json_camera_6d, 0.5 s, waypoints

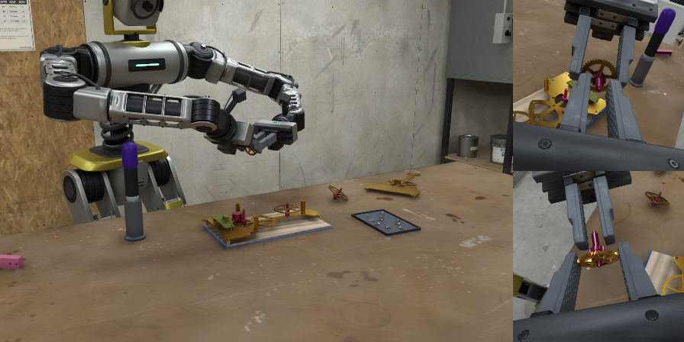R -16 -58 1299, 44 29 85, 86 12 -49, 39. L 0 -66 1327, -50 38 -78, -86 -12 49, 17. Base. Camera 450, -1 -97 -25
{"right": {"position": [-0.016, -0.058, 1.299], "rotation": [0.246, -0.949, 0.195, 0.862, 0.122, -0.492], "gripper": 0.039}, "left": {"position": [0.000, -0.066, 1.327], "rotation": [-0.089, -0.919, -0.384, -0.863, -0.121, 0.490], "gripper": 0.017}, "base": [0.000, 0.000, 0.000]}

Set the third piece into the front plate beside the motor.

{"right": {"position": [-0.016, -0.058, 1.299], "rotation": [0.258, -0.945, 0.199, 0.860, 0.131, -0.493], "gripper": 0.029}, "left": {"position": [0.000, -0.066, 1.327], "rotation": [-0.089, -0.919, -0.385, -0.863, -0.122, 0.490], "gripper": 0.000}, "base": [0.000, 0.000, 0.000]}
